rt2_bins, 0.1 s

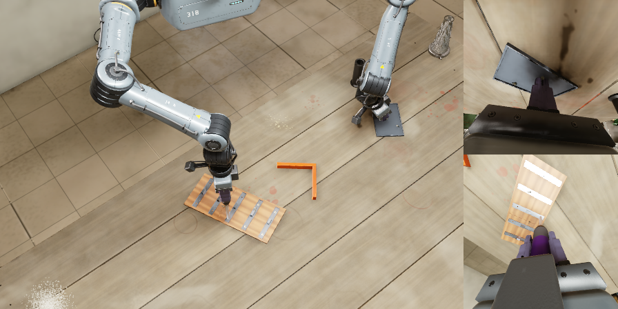R 506 -122 174, 0 0 -100, 98 -18 0, 33. L 291 519 20, -8 46 -89, -99 -17 0, 2. Base. Camera 1356 -250 1563, -57 11 -81, 28 96 -7

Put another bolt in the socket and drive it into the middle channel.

0 128 128 127 128 128 128 255 128 128 132 128 128 128 255 128 128 128
